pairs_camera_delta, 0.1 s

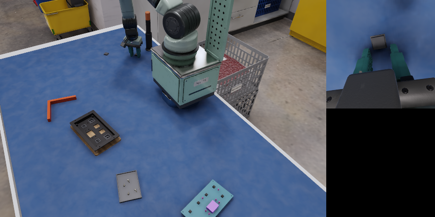R -166 -323 1543, 5 63 78, 95 22 -24, 35. Camera 1602, 0 -72 -69

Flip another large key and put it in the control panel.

grip=-18
